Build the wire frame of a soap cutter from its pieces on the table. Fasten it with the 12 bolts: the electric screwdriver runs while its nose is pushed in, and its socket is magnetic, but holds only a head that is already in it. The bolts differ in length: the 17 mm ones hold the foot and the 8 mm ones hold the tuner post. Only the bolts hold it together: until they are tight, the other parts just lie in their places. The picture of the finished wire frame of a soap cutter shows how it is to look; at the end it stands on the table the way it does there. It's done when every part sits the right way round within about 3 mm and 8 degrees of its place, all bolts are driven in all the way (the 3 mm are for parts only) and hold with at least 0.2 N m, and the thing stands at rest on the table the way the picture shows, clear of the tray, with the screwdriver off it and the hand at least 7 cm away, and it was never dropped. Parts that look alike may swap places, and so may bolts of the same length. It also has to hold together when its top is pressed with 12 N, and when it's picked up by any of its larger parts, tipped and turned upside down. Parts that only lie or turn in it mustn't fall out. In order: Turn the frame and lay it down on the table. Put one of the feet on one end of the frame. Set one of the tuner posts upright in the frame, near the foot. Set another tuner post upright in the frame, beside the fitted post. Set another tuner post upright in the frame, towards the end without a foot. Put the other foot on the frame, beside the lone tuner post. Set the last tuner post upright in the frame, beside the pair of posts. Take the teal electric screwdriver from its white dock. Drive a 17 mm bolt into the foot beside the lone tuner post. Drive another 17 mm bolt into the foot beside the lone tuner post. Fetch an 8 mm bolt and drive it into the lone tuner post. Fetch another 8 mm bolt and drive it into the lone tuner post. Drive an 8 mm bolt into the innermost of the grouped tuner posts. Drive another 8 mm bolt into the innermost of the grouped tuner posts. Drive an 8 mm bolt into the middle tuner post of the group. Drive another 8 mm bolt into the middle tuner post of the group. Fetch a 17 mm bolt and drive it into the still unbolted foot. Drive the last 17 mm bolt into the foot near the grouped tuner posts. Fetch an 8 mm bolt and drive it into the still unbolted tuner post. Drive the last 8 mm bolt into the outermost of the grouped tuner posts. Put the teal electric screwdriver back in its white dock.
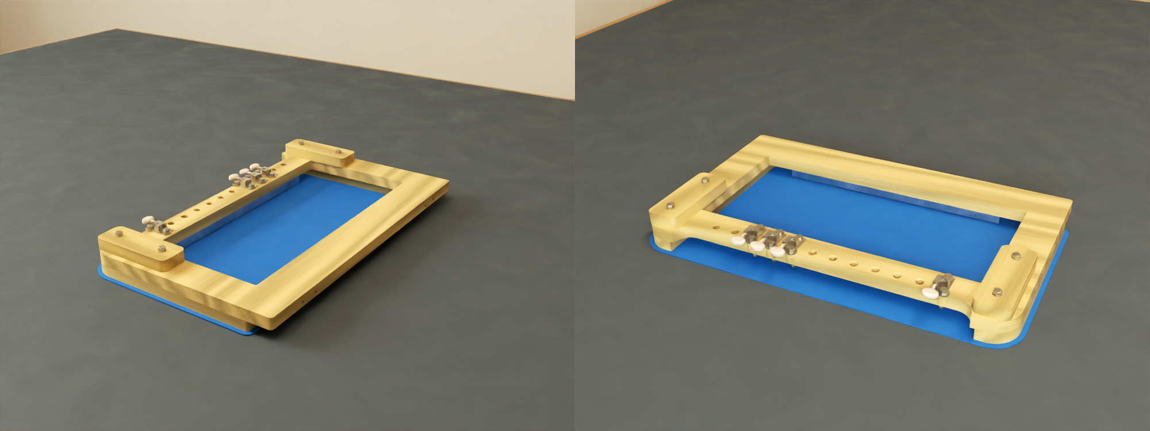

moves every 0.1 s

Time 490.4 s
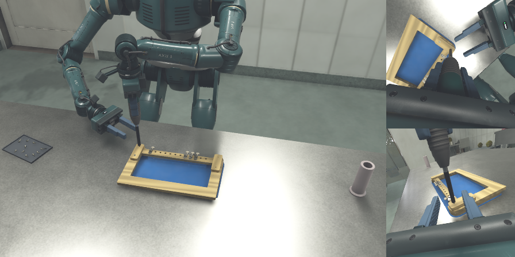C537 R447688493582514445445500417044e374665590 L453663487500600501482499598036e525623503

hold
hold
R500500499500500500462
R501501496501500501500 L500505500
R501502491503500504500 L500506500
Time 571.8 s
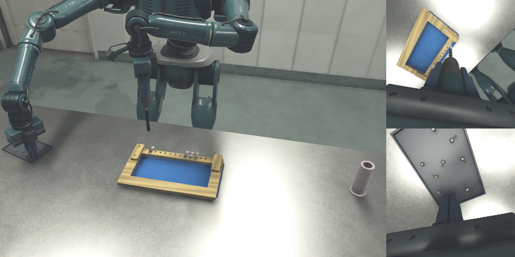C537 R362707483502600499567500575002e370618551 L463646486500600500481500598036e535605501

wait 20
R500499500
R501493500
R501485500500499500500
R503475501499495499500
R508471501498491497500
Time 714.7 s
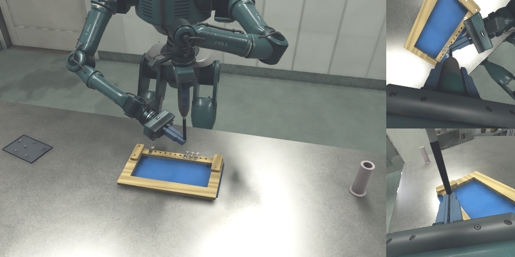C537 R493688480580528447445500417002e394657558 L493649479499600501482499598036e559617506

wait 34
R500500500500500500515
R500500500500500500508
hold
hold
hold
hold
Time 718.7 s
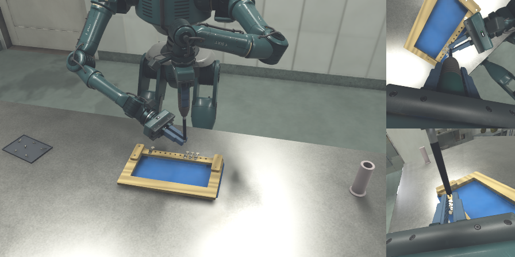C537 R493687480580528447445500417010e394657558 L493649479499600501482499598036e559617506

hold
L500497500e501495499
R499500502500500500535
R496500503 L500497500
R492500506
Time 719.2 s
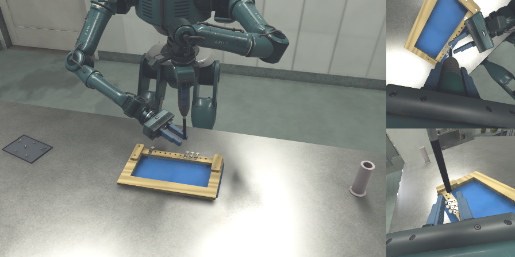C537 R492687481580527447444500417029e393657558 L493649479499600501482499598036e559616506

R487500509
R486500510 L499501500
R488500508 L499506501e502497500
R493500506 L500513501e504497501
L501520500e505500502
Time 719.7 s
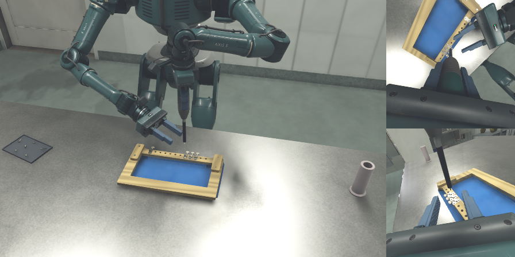C537 R487688485580527447445500417044e387657562 L492653479499600501482499598036e560616506

L501523500
L500521500
L499516500
L499508500
L500504501
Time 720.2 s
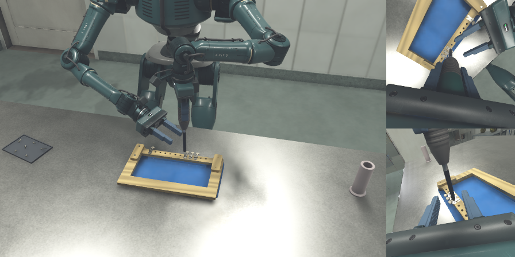C537 R487688485580528447445500417044e387657563 L492662479499600501482499598036e561619507

L501501501
L501501500
hold
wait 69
L500499501
L499500501
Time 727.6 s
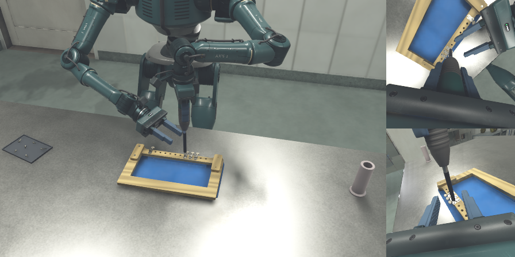C537 R487688485580527447445500417044e387657563 L493663479499600501482499598036e561619508

L499501501
L500501501
L500501501
L500501500
L500501500
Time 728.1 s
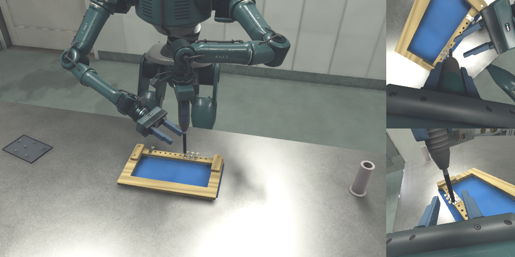C537 R487688485580527447445500417044e387657563 L492664479499600501482499598036e561620508

L500501500
hold
L500499500
L500500500
L500501500
hold
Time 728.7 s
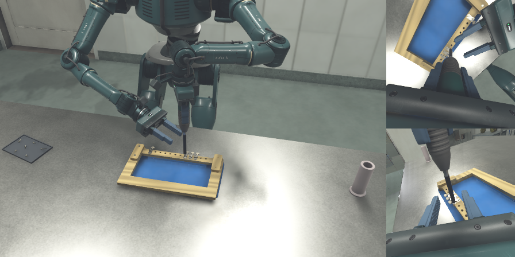C537 R487688485580527447445500417044e387657563 L492665479499600501482499598036e561620508

hold
hold
hold
Le496515503
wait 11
L500501500
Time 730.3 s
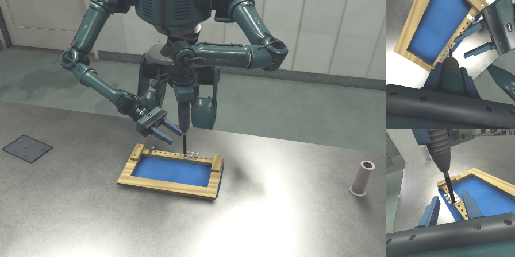C537 R487688485580527447445500417044e388657563 L492665479500600501482499598036e560624509

L500504500
L500506500
L500506500
L500505500
L500505501
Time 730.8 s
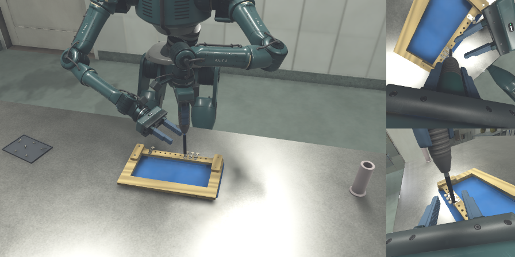C537 R487687485580527447445500417044e388657563 L492666479500600501482499598036e560625509

hold
hold
hold
hold
L500504500e498508502
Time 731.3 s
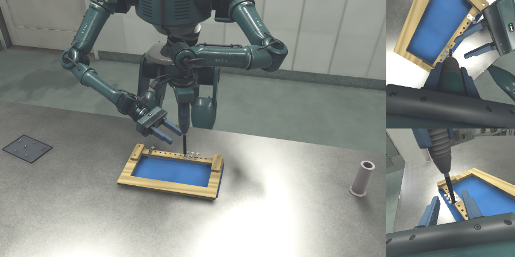C537 R487688485580527447445500417044e388657563 L492666479500600500482500598036e560625509

L500505500
hold
L500505500
R499501499501500501462
R498502499502500503500 L500506500
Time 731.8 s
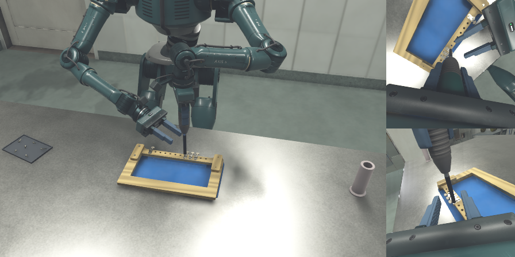C537 R486688485580529447445500417037e387656562 L493666479500600501482499598036e560626509

R498502498504499506500
R496505496506499509500
R494507494508500512500
R493508493509501513500 L500506501
R493508493510501514500
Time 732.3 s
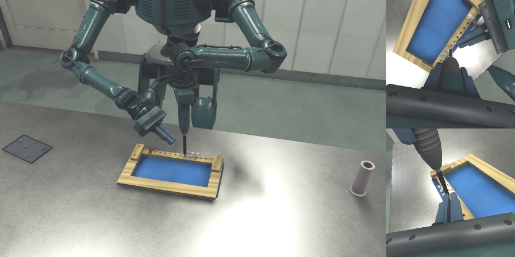C537 R484690483573548452445500416003e389655560 L492667479500600500482499598036e560627509

R493508493510500515500
R492509494510500514500
R493512495509500512500 L500506500
R494514496506500510500
R498516498
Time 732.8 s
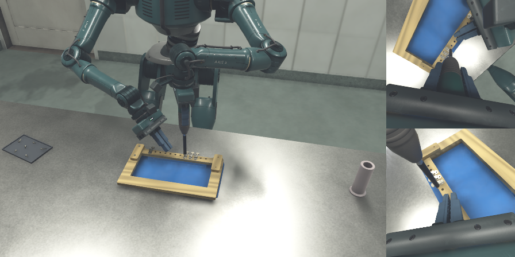C537 R481696480559571461445500417003e393651552 L493667479499600500482499598036e560627509

R499515499
R500510501
R500504500
R501503500
hold
L500506500
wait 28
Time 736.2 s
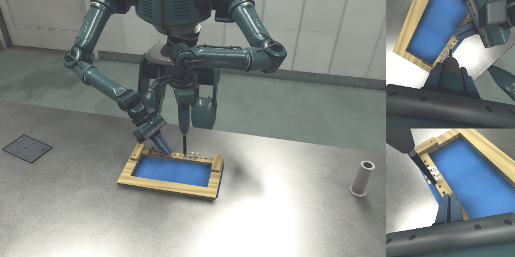C537 R480700480558571461445499417003e394652553 L492667479500600500482500598036e560627509

hold
hold
hold
hold
L500504500
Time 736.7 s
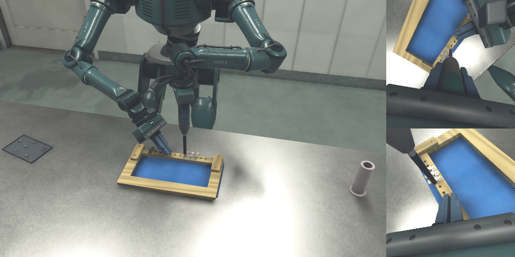C537 R480700480558571461445499417003e394652553 L492667479500600500482500598036e560627509

L500500500
L500495500
L500492501e501492498
R500499500 L500484500e502483495
R498493501 L500473500e502473493
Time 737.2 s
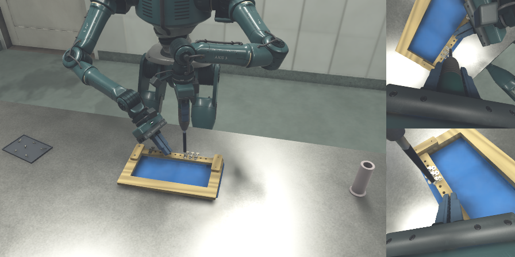C537 R480700480558572461445500417003e393652553 L493662479499600501482499598036e560623508

R494482502502502500507 L504467496e503469494
R488473504505505499500 L508462490e505465495
R481477505509509497500 L510467488
R474489504514515495500 L508476490
R469497502518520494500e486495509 L505487494
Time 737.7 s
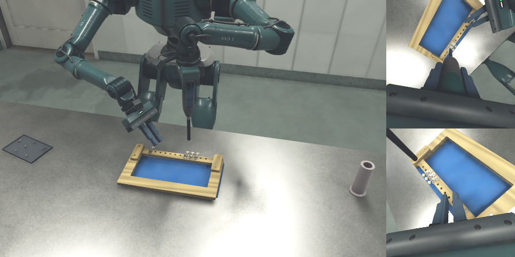C537 R470690481555575463431516429010e386649554 L496646475499600501482499598036e562610506

R465501504521524493500 L502495497
R463502504522526493500
R462502504522527494500
R463501504521527495500
R463501504520527495500
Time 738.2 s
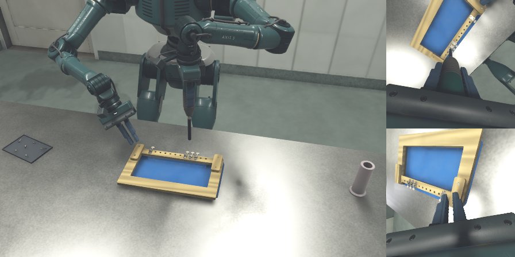C537 R452691482548582469413542476010e379647560 L497646474499600501482499598036e562609506

R463502503519528495500
R463502503519529495500
R463501504518529496500
R462501504518529496500
R462502504517530497500
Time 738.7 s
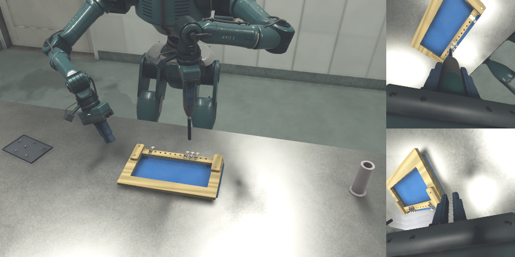C537 R429692483540589476424547545010e373645565 L497646474499600501482499598036e562609506

R462501504516531498500
R462501505516531498500
R463501505515531498500
R462501504514532498500
R462500504514532499500
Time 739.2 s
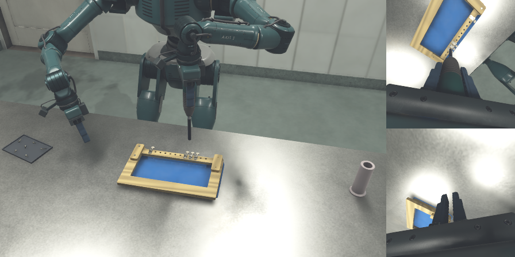C537 R408693486530593481467529590010e368643568 L497646474499600501482499598036e562609506

R463500504514532499500
R463500504512532500500
R462500504512533501500
R461500504511533501500
R462500504510533501500
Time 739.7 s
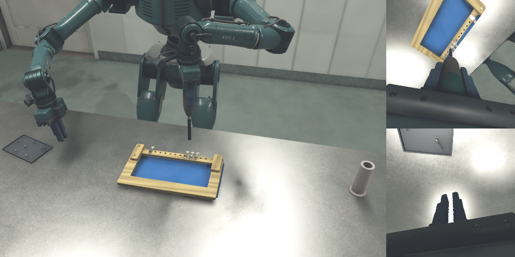C537 R388693488521597487521509597010e365640570 L497646474499600501482499598036e562609506

R462500504509533502500
R462500504509533503500
R462500504508533503500
R463500504507533503500
R463500504507533504500
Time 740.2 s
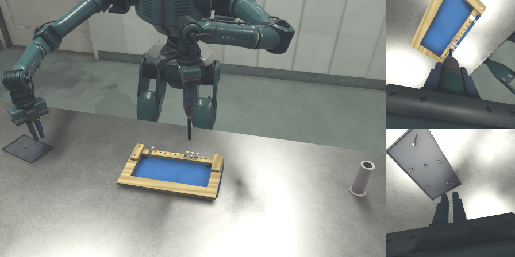C537 R367693491510599493574497567010e364637569 L497646474499600501482499598036e562609506

R464500503506532504500
R467501503505530504500
R473507503503525504500
R482520503502517503500
R489526502501510502500
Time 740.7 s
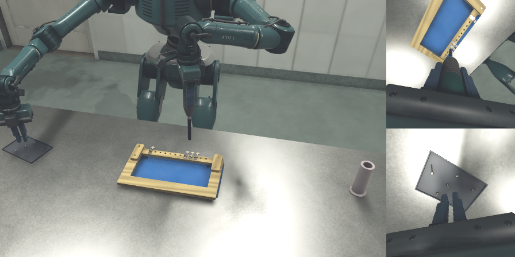C537 R352697493502600498597499523010e365636566 L497646474499600501482499598036e562609506

R495523501
R499514500500501501500
hold
hold
hold
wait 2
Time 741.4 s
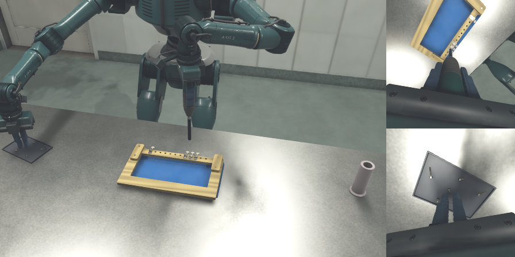C537 R351703493500600498598500519010e367638565 L497646474499600501482499598036e562609506

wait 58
R500502499
R500504499500499500500
R501505499
R500505499
R500505500
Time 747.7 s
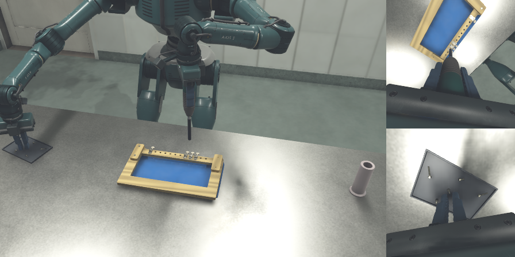C537 R351705492500600498598500520010e368639564 L497646474499600501482499598036e562609506

R500504500
hold
R500501500
R500500500500500500497
hold
